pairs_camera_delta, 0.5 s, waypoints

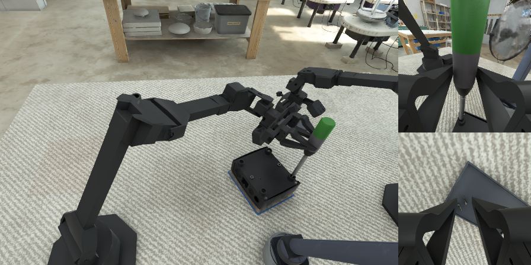R 326 -58 880, -9 64 77, 74 -47 48, 22. L 277 28 538, 72 61 -33, -67 52 -52, 32. Camera 625, 5 -68 -73

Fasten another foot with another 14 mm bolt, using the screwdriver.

R: position x=+0 y=+0 z=+0 rotation rx=-0.1 ry=+0.1 rz=+0.0 grip=-1 | L: position x=+0 y=+3 z=+3 rotation rx=-0.4 ry=-0.2 rz=+0.3 grip=-5
